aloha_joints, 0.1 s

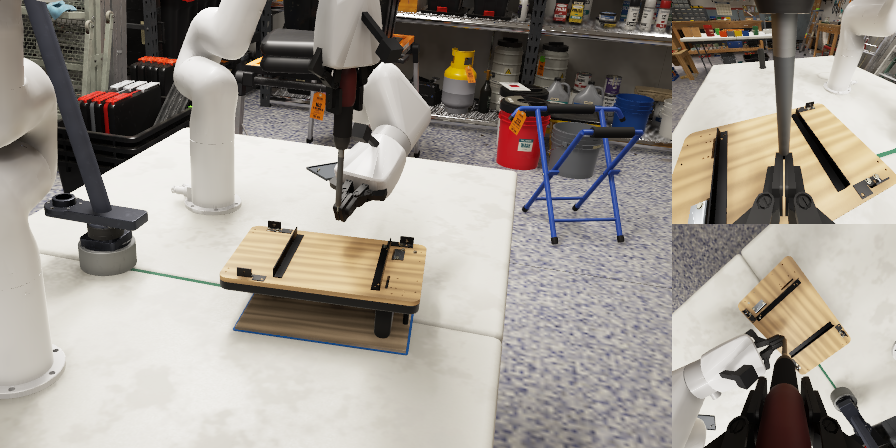R joints 15 6 31 90 -4 84 82, 421 21 357, 1 0 -100, -58 -81 -1, 34. L joints 132 -24 -116 132 58 56 -133, 428 46 166, -24 -88 -41, -96 26 0, 2. Camera 670 -1010 610, -22 89 -40, 96 26 5
[2.311, -0.419, -2.033, 2.306, 1.008, 0.979, -2.325, 0.02, 0.262, 0.099, 0.549, 1.573, -0.062, 1.474, 1.437, 0.38]

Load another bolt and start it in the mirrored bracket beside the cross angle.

[2.311, -0.418, -2.032, 2.306, 1.008, 0.978, -2.325, 0.00, 0.273, 0.101, 0.541, 1.567, -0.065, 1.480, 1.606, 0.00]
